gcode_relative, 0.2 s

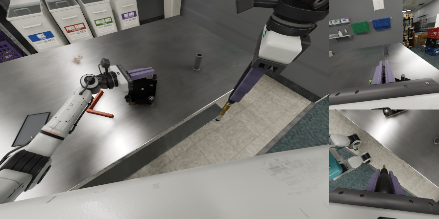R 340 -260 219, 0 0 -100, 79 -62 0, 34. L 621 -25 104, 40 -90 -19, -91 -41 0, 8. Camera 140 -12 482, 55 -9 -83, -17 -99 0

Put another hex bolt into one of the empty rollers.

T1 G91 G1 X0.0 Y0.0 Z0.0 A0.0 B0.0 C0.0 S24.5
T2 G91 G1 X14.0 Y-6.6 Z-5.6 A0.0 B0.0 C0.0 S0.0
